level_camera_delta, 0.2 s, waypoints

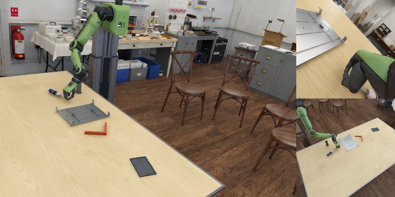R -459 878 1771, -8 99 7, -56 2 -83, 0, tips 18 39 106, 19 51 108, 7 45 64, -10 42 57. Base. Camera 1657, 6 40 91, 99 -15 0

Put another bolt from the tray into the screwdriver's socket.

R497507503500500500500t500503499i501496498m500500500r500500500 B500500500
